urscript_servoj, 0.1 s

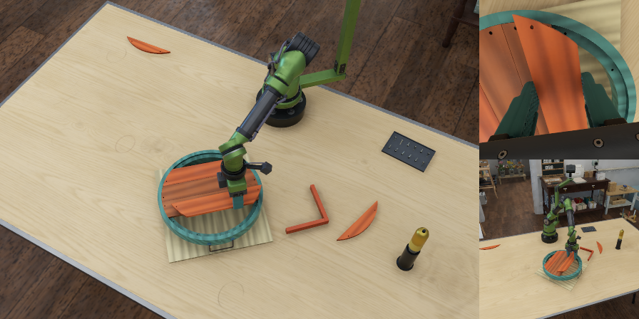R joints 4 34 -45 97 10 70 15, 357 -259 110, 4 2 -100, 100 -6 4, 52. Camera 1132 -463 1468, -54 15 -83, 28 96 -1
servoj([0.0688, 0.5950, -0.7812, 1.6985, 0.1821, 1.2248, 0.2578])
rq_move(115)

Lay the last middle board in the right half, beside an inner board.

servoj([0.1081, 0.6649, -0.7559, 1.6033, 0.2065, 1.2507, 0.2625])
rq_move(150)
